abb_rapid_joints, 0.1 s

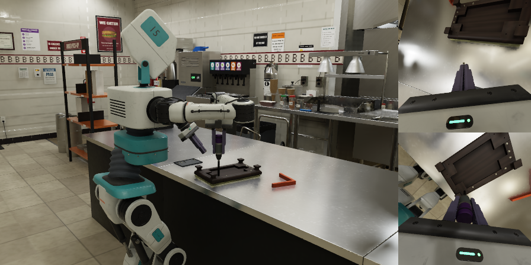R joints 93 53 -87 125 -85 94 28, 361 -199 166, 0 0 -100, 70 -71 0, 33. L joints 82 49 -101 122 -130 49 11, 476 74 91, 45 -42 -79, -89 -31 -34, 2. Torso joints 328. Base. Camera -668 -1424 588, 58 79 -20, 80 -60 0
T_ROB_R: MoveAbsJ [93.2,53.3,-86.8,125.5,-85.3,93.8,27.6], vmax, fine, tool0;
T_ROB_R: g_MoveTo 33.1;
T_ROB_L: MoveAbsJ [82.0,48.6,-100.8,122.2,-129.8,48.6,10.9], vmax, fine, tool0;
T_ROB_L: g_MoveTo 1.6;
Set_torso [327.7];
Set_base [0.0,0.0,0.0];

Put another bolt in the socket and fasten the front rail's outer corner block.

T_ROB_R: MoveAbsJ [92.7,53.6,-87.1,125.6,-85.8,93.2,27.4], vmax, fine, tool0;
T_ROB_R: g_MoveTo 0.3;
T_ROB_L: MoveAbsJ [76.4,47.7,-97.3,124.3,-143.2,47.5,20.6], vmax, fine, tool0;
T_ROB_L: g_MoveTo 0.0;
